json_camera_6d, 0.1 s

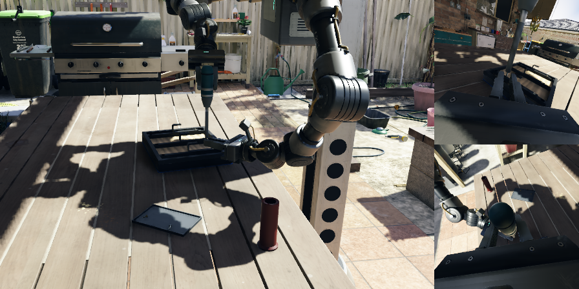R -29 -175 1235, 4 87 -50, -100 0 -7, 36. L -23 -8 1290, -85 -17 50, 53 -29 80, 13. Base. Camera 543, 2 -94 -34
{"right": {"position": [-0.029, -0.175, 1.235], "rotation": [0.056, -0.499, -0.865, -0.998, 0.004, -0.067], "gripper": 0.036}, "left": {"position": [-0.023, -0.008, 1.290], "rotation": [-0.006, -0.942, -0.334, 0.531, -0.286, 0.797], "gripper": 0.013}, "base": [0.000, 0.000, 0.000]}

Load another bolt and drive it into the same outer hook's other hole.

{"right": {"position": [-0.029, -0.179, 1.234], "rotation": [0.057, -0.500, -0.864, -0.998, 0.004, -0.068], "gripper": 0.026}, "left": {"position": [-0.012, -0.005, 1.281], "rotation": [-0.034, -0.935, -0.352, 0.531, -0.315, 0.786], "gripper": 0.013}, "base": [0.000, 0.000, 0.000]}
